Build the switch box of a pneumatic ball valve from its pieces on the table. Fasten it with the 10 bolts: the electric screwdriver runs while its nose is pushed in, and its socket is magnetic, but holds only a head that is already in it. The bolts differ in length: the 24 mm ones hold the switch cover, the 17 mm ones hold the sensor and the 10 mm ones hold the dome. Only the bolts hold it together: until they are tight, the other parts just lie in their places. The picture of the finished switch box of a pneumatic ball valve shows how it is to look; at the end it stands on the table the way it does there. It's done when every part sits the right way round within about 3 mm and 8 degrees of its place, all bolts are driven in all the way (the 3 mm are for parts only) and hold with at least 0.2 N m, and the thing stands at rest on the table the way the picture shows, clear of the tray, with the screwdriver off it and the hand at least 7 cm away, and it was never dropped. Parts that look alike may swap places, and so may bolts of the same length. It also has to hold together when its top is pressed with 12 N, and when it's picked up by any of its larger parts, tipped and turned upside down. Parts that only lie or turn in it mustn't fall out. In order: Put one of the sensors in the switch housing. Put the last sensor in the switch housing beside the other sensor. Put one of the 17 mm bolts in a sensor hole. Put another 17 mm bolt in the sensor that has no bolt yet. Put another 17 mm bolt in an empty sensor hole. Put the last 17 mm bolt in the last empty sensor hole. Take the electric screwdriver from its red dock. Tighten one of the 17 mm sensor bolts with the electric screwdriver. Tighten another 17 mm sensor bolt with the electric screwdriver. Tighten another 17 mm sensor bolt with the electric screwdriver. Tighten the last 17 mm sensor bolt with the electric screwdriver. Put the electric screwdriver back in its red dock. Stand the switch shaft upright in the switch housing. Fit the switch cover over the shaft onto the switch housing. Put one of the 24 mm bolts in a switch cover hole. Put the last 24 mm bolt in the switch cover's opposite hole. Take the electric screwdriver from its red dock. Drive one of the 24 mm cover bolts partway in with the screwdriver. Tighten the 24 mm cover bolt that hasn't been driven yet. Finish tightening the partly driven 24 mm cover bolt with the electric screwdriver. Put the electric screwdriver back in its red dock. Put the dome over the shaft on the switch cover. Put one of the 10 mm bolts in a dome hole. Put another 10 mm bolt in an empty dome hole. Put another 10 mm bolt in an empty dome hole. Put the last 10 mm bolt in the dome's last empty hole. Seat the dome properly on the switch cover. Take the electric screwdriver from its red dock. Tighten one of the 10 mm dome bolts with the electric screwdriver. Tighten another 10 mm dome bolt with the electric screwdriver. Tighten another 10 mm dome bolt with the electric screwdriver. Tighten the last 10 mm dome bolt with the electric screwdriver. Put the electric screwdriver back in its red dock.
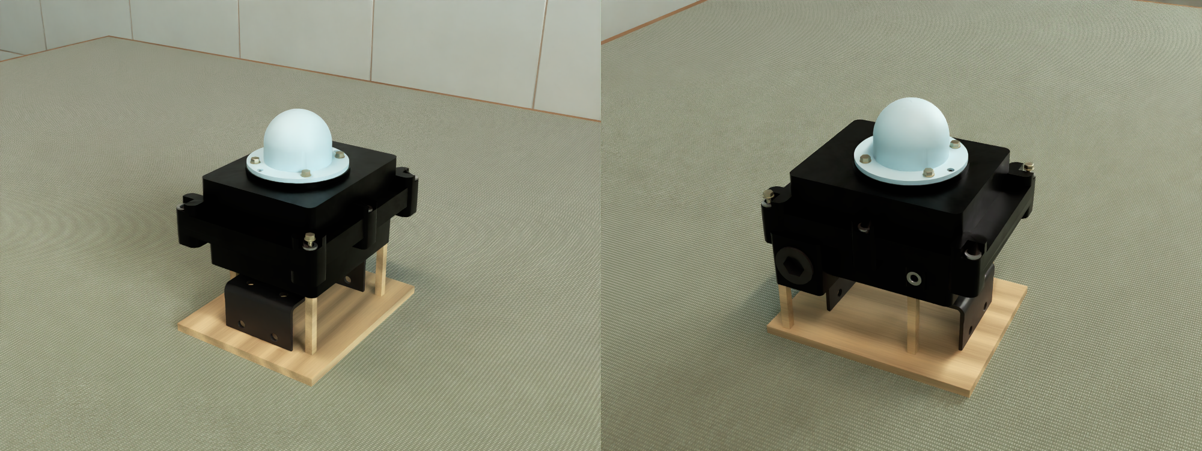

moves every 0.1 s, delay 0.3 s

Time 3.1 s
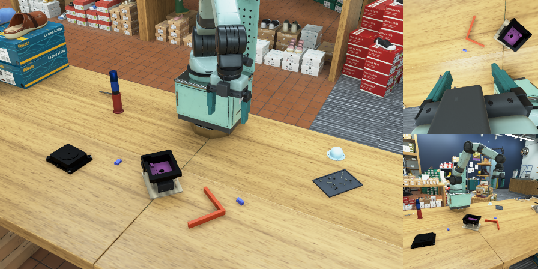C535 R519661497500600500412500548094e510574573

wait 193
R500499500
R500498500
R502503500499501501500
R504511501498502501500
R506524502496504502500
R507536502495505503460
R508544502494506504460
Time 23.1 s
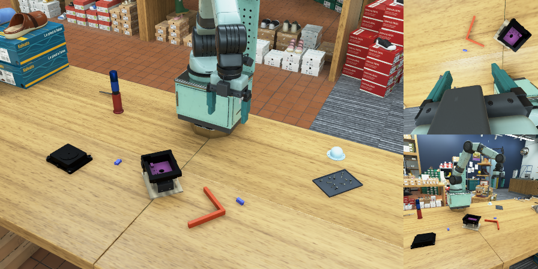C535 R519662497499600499413500549094e511574573

R508549501494506504460
R509550502494506504460
R509549502494507504470
R509549501494507504500
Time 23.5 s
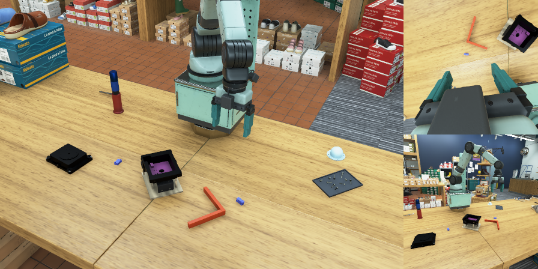C535 R522678498494599492417500556080e516577570

R508551501494506505500
R509552501494506505500
R511551501494506505500
R510550501494506505500
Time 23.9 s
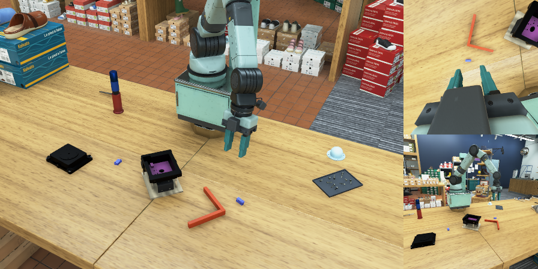C535 R526700498487598484423500564043e527585562

R509548502494506505500
R509546502495506505500
R508539501496505504500
R506529501497504503500
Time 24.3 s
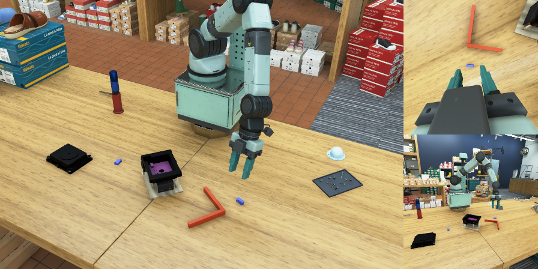C535 R530722499478595478429500570043e546600556

R503518501498502502500
R502508501499501501500
hold
R500500500
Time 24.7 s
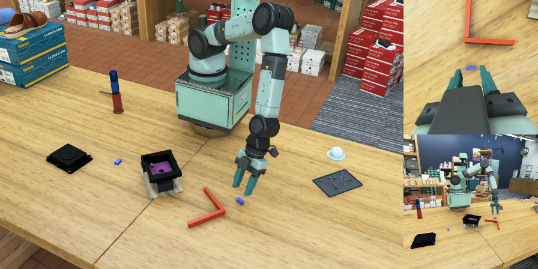C535 R533737499471592475434500575043e557613556

hold
hold
hold
hold
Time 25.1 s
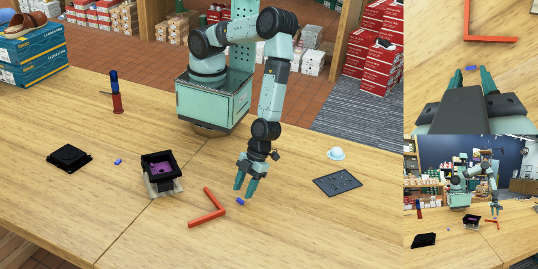C535 R533738499471592475434500576043e558614556

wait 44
R500502500
R500505500500499500500
R501509499
R501513499500499500500
R501514499
R500512500499499500500
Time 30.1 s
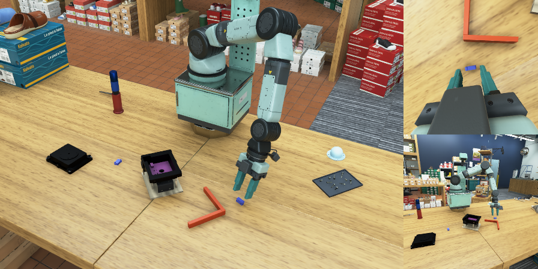C535 R533739499471592474434500575043e558616555

R500509500
R500506500
R500504500
hold
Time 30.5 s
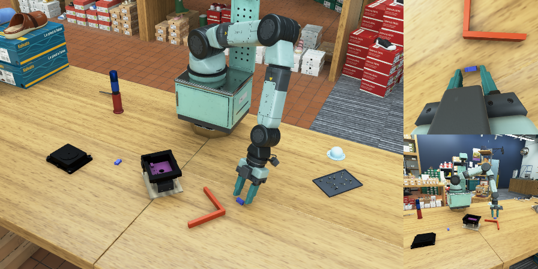C535 R533745499471592473433500574043e560620554

R500500500
hold
hold
hold
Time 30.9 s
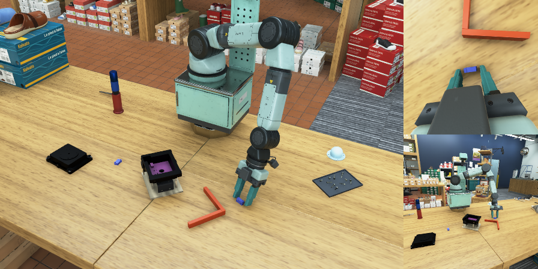C535 R533746499471592473433501574043e560621554

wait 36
R500500500500500500460
R500500500500500500460
R500500500500500500460
hold
R500500500500500500471
hold
hold
hold
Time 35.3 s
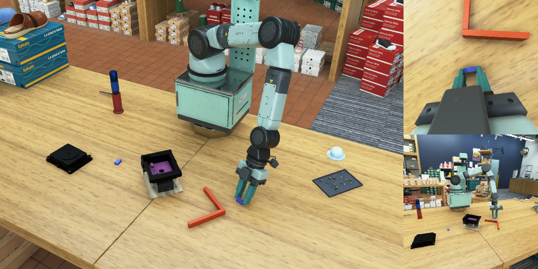C535 R533746499471592473433500574027e560621554

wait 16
R500500500
R500498500501499500500
R500495500502498499500
R500491501503496497500
R500489503505493494500
R500488505508490493500
R500488505509488492500
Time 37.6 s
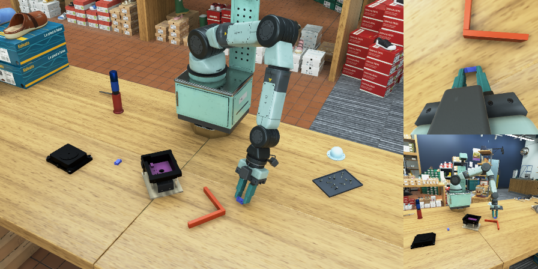C535 R533744499473593475431500572027e557618553

R500489505510487492500
R499491507511487492500
R497494508512486492500
R496496510512486493500
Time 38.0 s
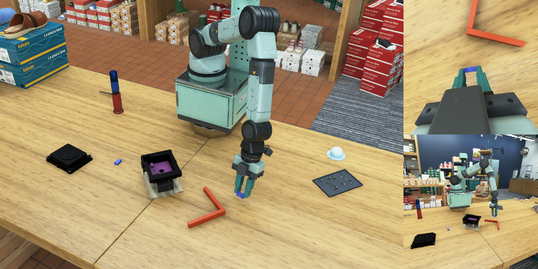C535 R533739502488598483419500559027e538608547

R496498511512487494500
R495500511512487494500
R494500511513486495500
R494500512513486495500
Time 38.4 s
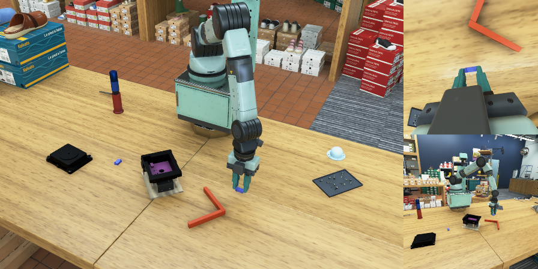C535 R532737506499600499409500541027e517606542

R494500512514487496500
R494500512514487497500
R493499513513486498500
R492499513513486499500
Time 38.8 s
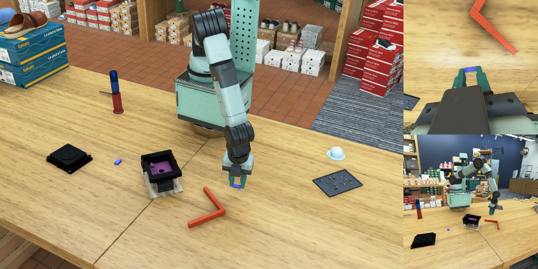C535 R529737511504598519403500522027e504611538

R491499512514486499500
R492499512514486500500
R492499512514487501500
R492498511513487502500
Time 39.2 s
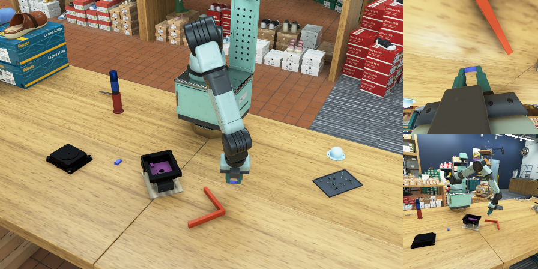C535 R526736516501592539400500502027e500617536

R491498511513486502500
R492499511513486503500
R492502510513487503500e509521493
R492504508513487504500
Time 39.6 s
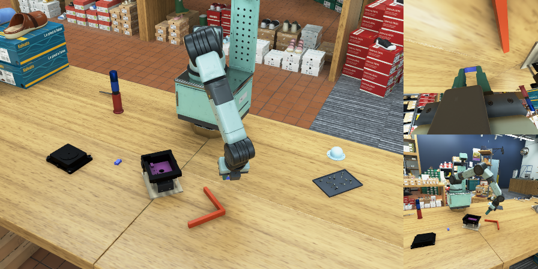C535 R523736521490583555402500481027e502624533

R492506507513486505500
R493508506512486506500
R494510505512486506500
R495511503511487506500
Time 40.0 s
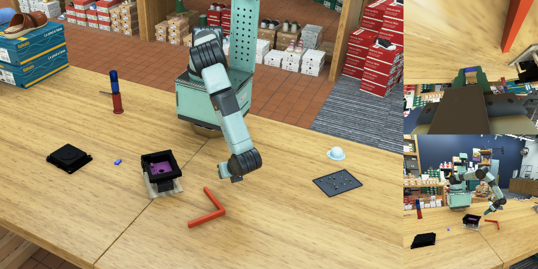C535 R519737525473570566407500462027e507634531

R495511503510488506500
R496510502507491505500
R497509501505494504500
R498507500503496502500
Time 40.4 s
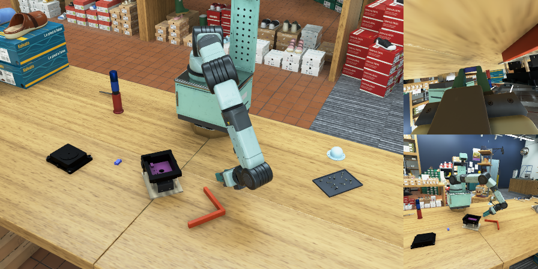C535 R517741526454555570416500445027e516646529

R499504500
R500502500500499500514
R500501500500500500511
hold
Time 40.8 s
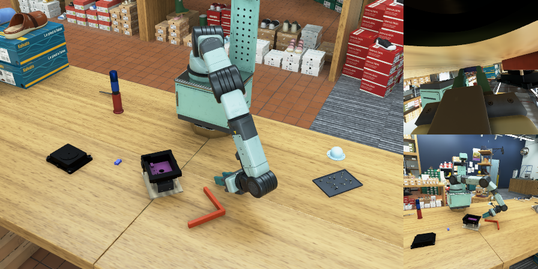C535 R516744526448550569420500440027e519652530

hold
R500499500
R500497500
R500495501499501500500
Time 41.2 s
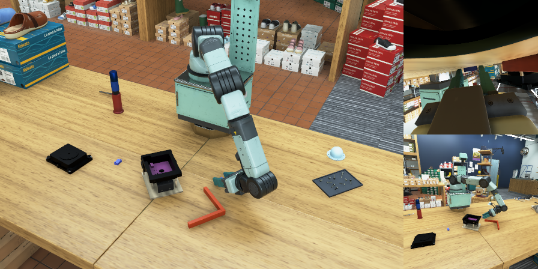C535 R516745526448550569420500440038e519652530

R501492501497504499500
R501490501496507497500
R501490500494510496500
R501492500492513495492
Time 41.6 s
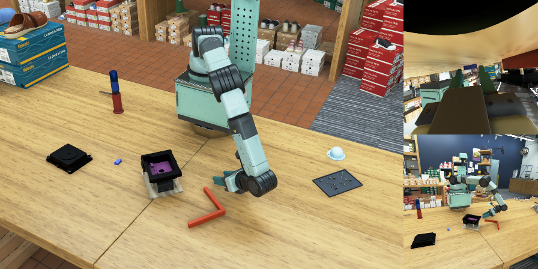C535 R516743527450551570419500442038e518649530

R502493501491515495500
R502493501491515496500
R502493500490515496500
R502493500490515496500e475476505
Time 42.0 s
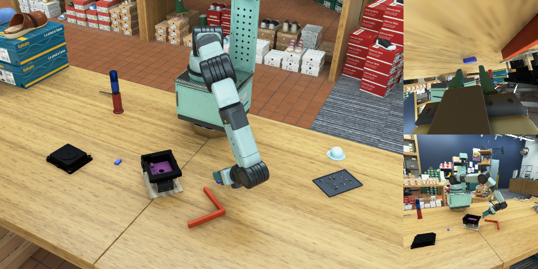C535 R517739527466562571410500457030e510639530

R502493500490515497500
R501494499490515498500
R501496499490515498500
R501498499490515499500
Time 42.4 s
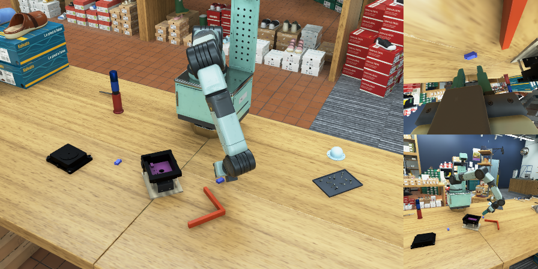C535 R517736527485574566402500479030e500629532

R500500499489515499500
R500502499489516500500
R500502499490516501500
R500501498490515501500
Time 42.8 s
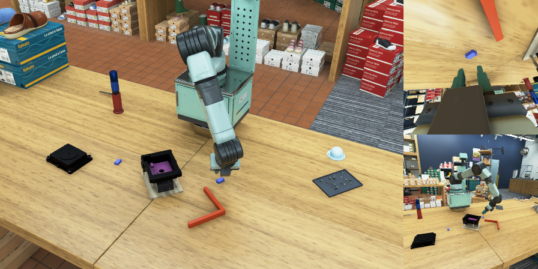C535 R518735527500583555400500501030e494620535

R499501498489515502500
R499501498490515502500
R499502498490515503500
R498503499490514504500
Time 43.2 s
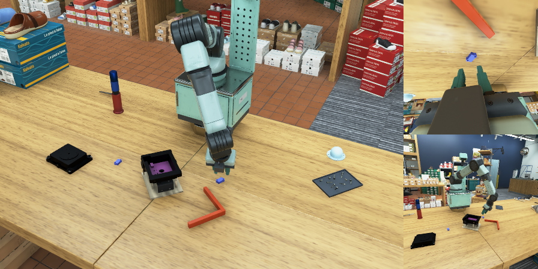C535 R518736526510591541403500524030e491613539

R498505499490514504500
R498507498490515505500
R498508499491515505500
R497509499492515506500
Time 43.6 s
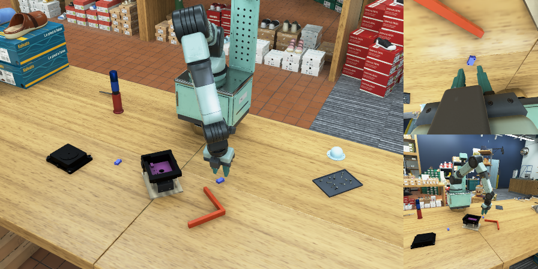C535 R517737525512596524411500545030e493607542

R497509498492515506500
R497509499492514506500
R496509499493512506500
R497510499495510505500
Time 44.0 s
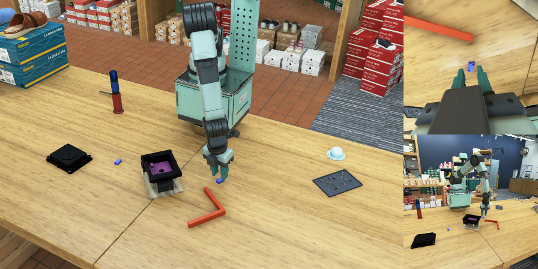C535 R516741525507599509423500564030e502605542

R499509500497506504500
R500508500498503502500
R500506500499501501500
R500504500
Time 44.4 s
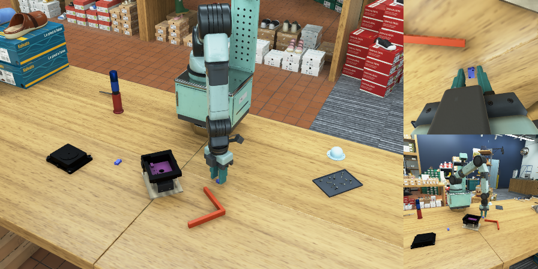C535 R514745524501600501433500574030e511607541

hold
hold
hold
hold
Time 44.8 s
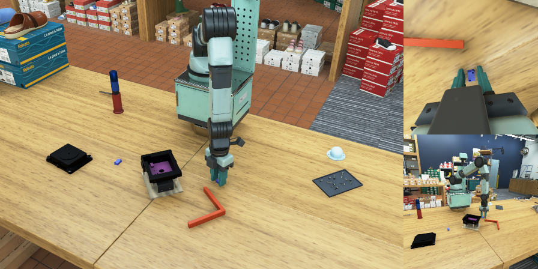C535 R515747524500600500434500575030e513608540

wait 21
R500500500500500500470
hold
hold
hold
hold
hold
hold
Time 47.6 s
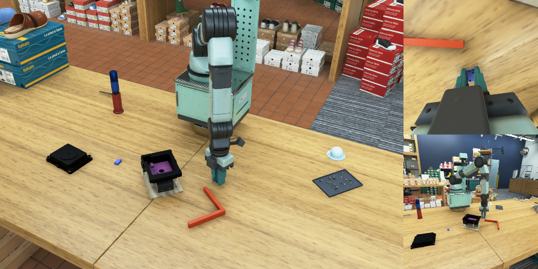C535 R515747524500600500434500575016e513608540

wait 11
R499499500
R499496499500501500500
R497489499
R493481498500502500500
R488472496500504500500
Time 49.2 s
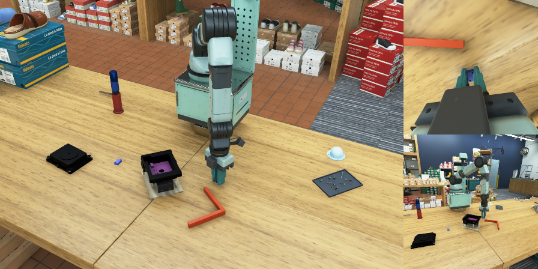C535 R514747524500600500434500575016e512608541

R484462494500506500500
R481458493500507500500
R475461491501508500500
R469471491501509500500
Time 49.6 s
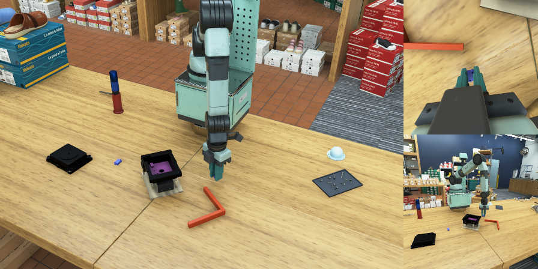C535 R511739523500600500437500577016e509601544

R460479491500509500500
R454488493500509500500
R450496495500509500500e467502504
R449501496500509500500
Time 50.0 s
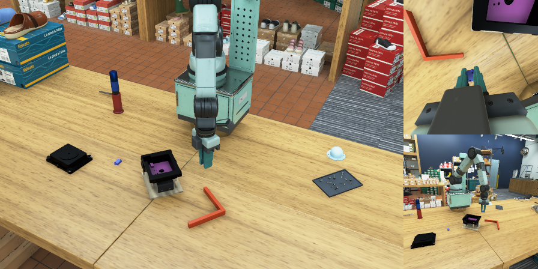C535 R499722519500600500448500585016e498589555

R449503499500509501500
R457505501500508501500
R466507502500506500500
R478509501500504500500
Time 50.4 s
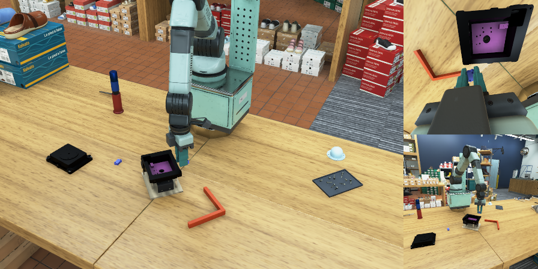C535 R477720517500600500460500591016e485590556

R489508500
R495506500
hold
hold
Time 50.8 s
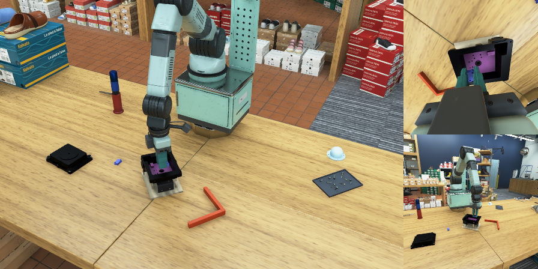C535 R465723518500600500467500594016e478594555

hold
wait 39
R501503499
R501505499
R500506500
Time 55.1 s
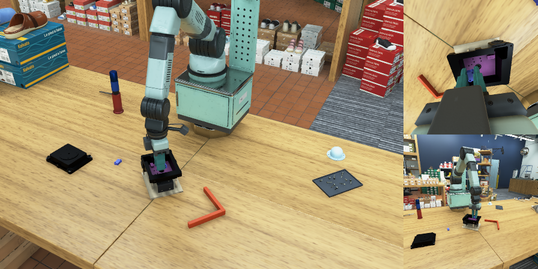C535 R464724518500600500467500594016e478594555

R500506500
R500507500
R500506500
R500505501
